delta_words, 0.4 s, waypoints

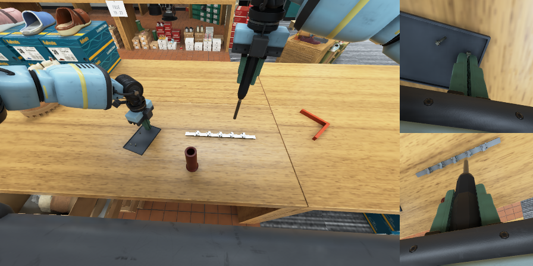R 134 218 361, -1 100 -2, 98 0 -22, 27. L -240 484 403, 0 100 0, 34 0 94, 2. Base. Camera 1259, 0 80 60, 100 0 0

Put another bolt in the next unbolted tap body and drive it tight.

R up 1 close 27 L right 2 up 44 tipaway 1 cw 13 tipright 6 close 2 B500500500
